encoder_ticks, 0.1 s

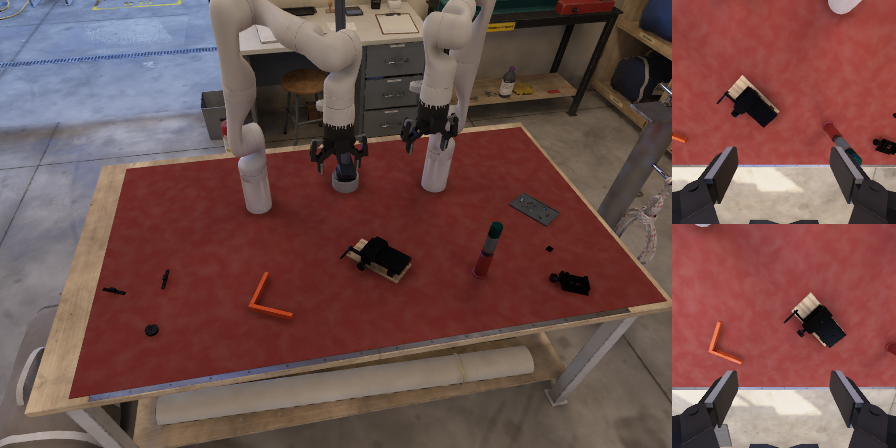R joints 23 11 -19 82 3 88 138, 364 -91 378, 0 0 -100, 0 100 0, 85. L joints 13 4 -20 87 1 89 146, 345 150 394, 0 0 -100, 0 100 0, 85. Camera 1264 -256 1093, -69 12 -71, 17 98 0
2309,2173,1834,2982,2088,3044,3622,85,2201,2091,1820,3038,2063,3066,3715,85

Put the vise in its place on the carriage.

2307,2170,1836,2987,2087,3041,3620,45,2199,2092,1822,3040,2063,3064,3713,65
